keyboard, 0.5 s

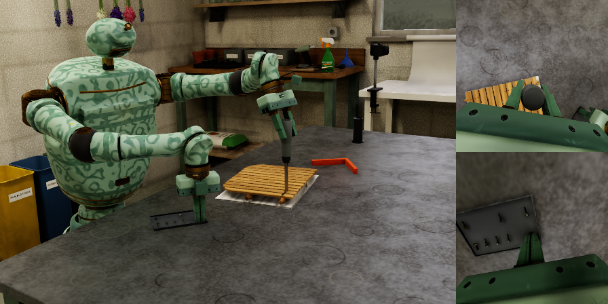R -99 539 1303, 0 100 0, 96 0 29, 2. L 158 344 1429, 28 91 -32, -75 0 -66, 34. Base. Camera 1314, -1 26 96, 100 4 0

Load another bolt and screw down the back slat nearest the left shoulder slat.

R> r3 x1 L> a1 r5 x10
